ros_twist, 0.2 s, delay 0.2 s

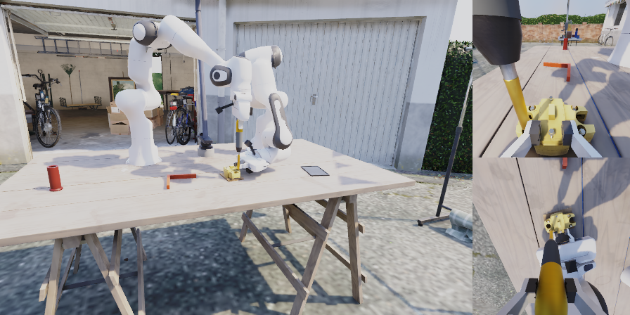R 449 45 253, -1 -1 -100, -99 17 1, 31. L 415 55 57, 9 -98 -16, -100 -9 0, 24. Camera 1570 -379 448, -90 33 -28, 34 94 2

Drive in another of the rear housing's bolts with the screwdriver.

right_twist: {linear: {x: 0.000, y: 0.000, z: -0.015}, angular: {x: 0.00, y: 0.00, z: 0.00}}
right_gripper: {position: 0.000}
left_twist: {linear: {x: 0.000, y: 0.000, z: 0.000}, angular: {x: 0.00, y: 0.00, z: 0.00}}
left_gripper: {position: 0.024}
